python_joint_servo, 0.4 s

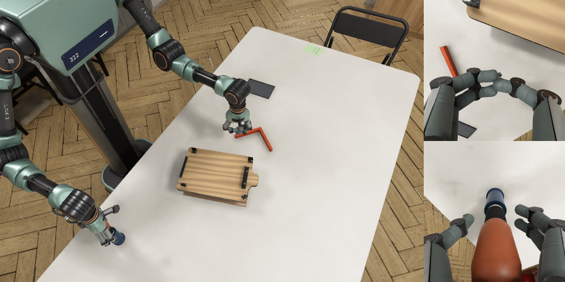R joints -1 36 97 36 -94 34, 412 -422 124, -1 0 -100, 87 -50 0, 60, tips 0 -39 146, 12 37 147, -12 38 147. L joints 40 -10 54 -9 -93 41, 618 149 155, 2 2 -100, -82 -57 -3, 0, tips 0 7 128, 12 -3 130, -12 -3 130. Torso joints 832. Base. Camera 916 -449 1088, -33 45 -83, 85 52 -5
right.servo_j([-0.022, 0.625, 1.690, 0.626, -1.647, 0.594])
right.gripper.move(0.060)
right.move_thumb(0.000, -0.039, 0.146)
right.move_index(0.012, 0.037, 0.147)
right.move_middle(-0.012, 0.038, 0.147)
left.servo_j([0.695, -0.173, 0.940, -0.150, -1.618, 0.712])
left.gripper.move(0.000)
left.move_thumb(0.000, 0.007, 0.128)
left.move_index(0.012, -0.003, 0.130)
left.move_middle(-0.012, -0.003, 0.130)
torso.move(0.832)
base.move(0.000, 0.000, 0.000)

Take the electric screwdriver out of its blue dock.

right.servo_j([-0.022, 0.620, 1.686, 0.619, -1.642, 0.591])
right.gripper.move(0.056)
right.move_thumb(0.000, -0.036, 0.146)
right.move_index(0.012, 0.034, 0.147)
right.move_middle(-0.012, 0.035, 0.147)
left.gripper.move(0.001)
left.move_thumb(0.000, 0.006, 0.128)
left.move_index(0.012, -0.002, 0.129)
left.move_middle(-0.012, -0.001, 0.129)
